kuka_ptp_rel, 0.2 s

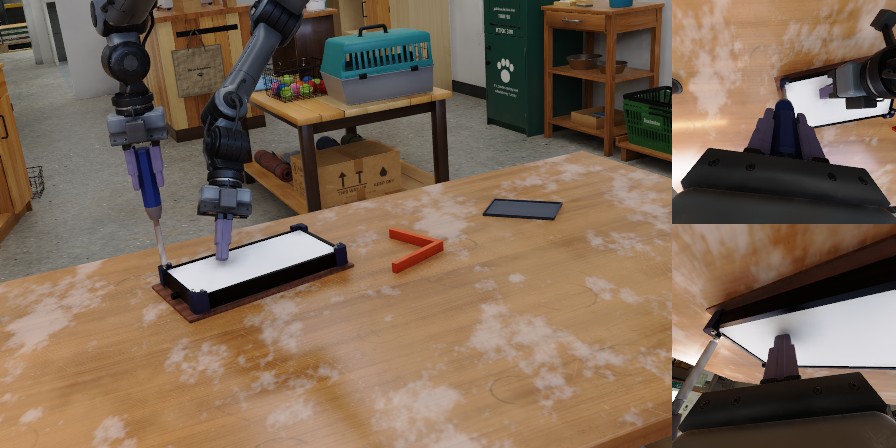R joints 39 35 -88 88 -27 -17 14, 395 -47 51, 17 51 -84, -95 -13 -27, 0. L joints 84 -4 -113 64 -67 4 -108, 502 -33 212, 0 1 -100, -100 -3 0, 30. Torso joints 574. Base. Camera 303 1313 583, -9 -93 -35, -99 13 -10

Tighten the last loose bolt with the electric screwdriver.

R: GRIP(0.1)
L: GRIP(0.0)
